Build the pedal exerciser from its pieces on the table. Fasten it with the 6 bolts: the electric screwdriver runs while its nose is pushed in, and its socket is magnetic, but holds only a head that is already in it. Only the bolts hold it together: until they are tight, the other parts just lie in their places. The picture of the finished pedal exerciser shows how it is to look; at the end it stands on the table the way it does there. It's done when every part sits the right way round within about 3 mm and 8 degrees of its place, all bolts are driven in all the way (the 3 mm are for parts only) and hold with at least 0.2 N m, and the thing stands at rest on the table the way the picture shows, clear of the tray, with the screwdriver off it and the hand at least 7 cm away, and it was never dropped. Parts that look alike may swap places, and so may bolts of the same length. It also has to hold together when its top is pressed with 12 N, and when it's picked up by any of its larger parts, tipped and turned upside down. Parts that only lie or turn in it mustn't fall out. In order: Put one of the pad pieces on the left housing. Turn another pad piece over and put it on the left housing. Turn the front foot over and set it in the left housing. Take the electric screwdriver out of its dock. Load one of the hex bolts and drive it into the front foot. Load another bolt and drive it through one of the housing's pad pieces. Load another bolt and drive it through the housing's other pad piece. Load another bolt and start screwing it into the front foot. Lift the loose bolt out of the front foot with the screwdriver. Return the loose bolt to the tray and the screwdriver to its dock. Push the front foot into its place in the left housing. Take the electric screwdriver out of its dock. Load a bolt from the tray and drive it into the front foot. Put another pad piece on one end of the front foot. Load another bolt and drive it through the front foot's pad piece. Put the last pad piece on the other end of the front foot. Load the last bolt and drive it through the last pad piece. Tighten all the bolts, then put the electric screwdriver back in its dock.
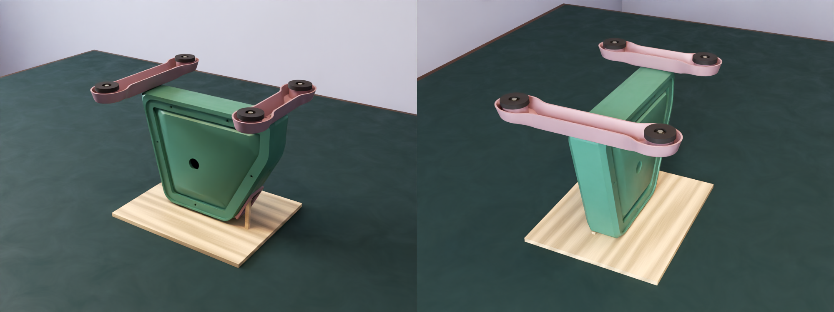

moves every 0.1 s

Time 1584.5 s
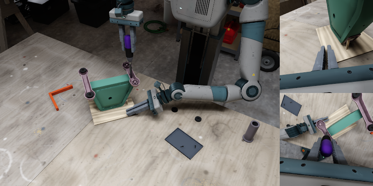C544 R490659485505600492408507538033e426599550 L486738463412546489488501599008e630707475

hold
hold
hold
hold
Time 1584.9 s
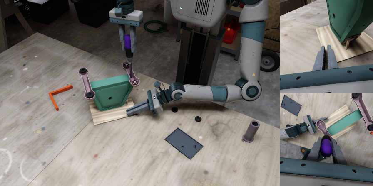C544 R490659485505600492408507538033e426599550 L486738463412546489488501599008e630707475

R495501501502500499500
R494502501502500498500
R493502502502500497500
R491502501
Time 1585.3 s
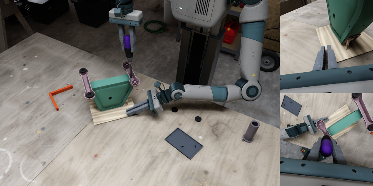C544 R490659485506600492408508538033e426599550 L486738463412546489488501599008e630707475

R491502501502500497500
hold
hold
hold
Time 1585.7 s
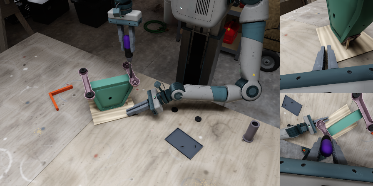C544 R489659485507599492408509538033e426599551 L487738463412546489488501599008e630707475

hold
hold
hold
hold
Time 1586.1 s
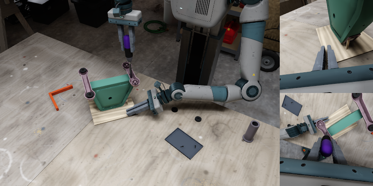C544 R489659485507599492408509538033e425600551 L487738463412546489488501599008e630707475

hold
hold
hold
hold
